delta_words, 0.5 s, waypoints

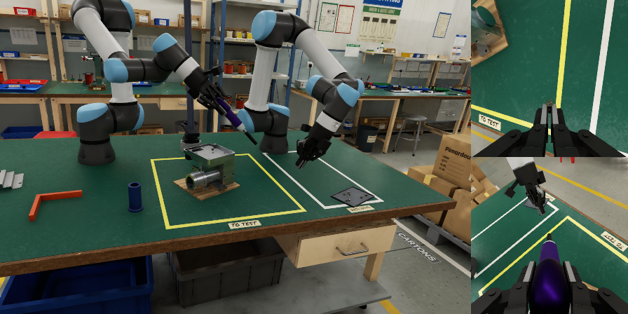R -29 236 1068, 73 68 -8, -34 25 -91, 34. L 264 409 1046, -41 91 5, 85 36 37, 3. Camera 544, 2 36 93, 100 -7 0

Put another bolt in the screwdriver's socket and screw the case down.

R up 1 tipaway 0 close 10 L left 76 up 28 away 3 tipaway 18 ccw 31 tipleft 7 close 3
